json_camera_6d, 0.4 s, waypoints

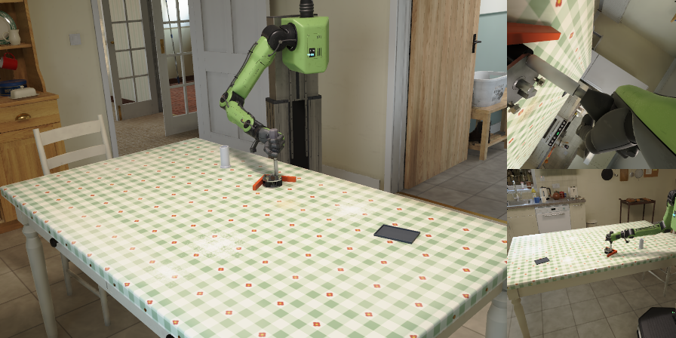R 65 -66 1893, -20 40 -89, 98 6 -19, 0, tips 35 63 103, 20 37 69, 6 36 69, -9 32 64. Base. Camera 686, -5 -95 -32
{"arm": {"position": [0.065, -0.066, 1.893], "rotation": [0.022, 0.913, 0.408, 0.979, 0.062, -0.193], "gripper": 0.000, "thumb": [0.035, 0.063, 0.103], "index": [0.020, 0.037, 0.069], "middle": [0.006, 0.036, 0.069], "ring": [-0.009, 0.032, 0.064]}, "base": [0.000, 0.000, 0.000]}

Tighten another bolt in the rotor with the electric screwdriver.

{"arm": {"position": [0.065, -0.068, 1.885], "rotation": [0.012, 0.908, 0.418, 0.975, 0.083, -0.207], "gripper": 0.000, "thumb": [0.035, 0.065, 0.102], "index": [0.021, 0.046, 0.056], "middle": [0.006, 0.044, 0.058], "ring": [-0.010, 0.041, 0.053]}, "base": [0.000, 0.000, 0.000]}
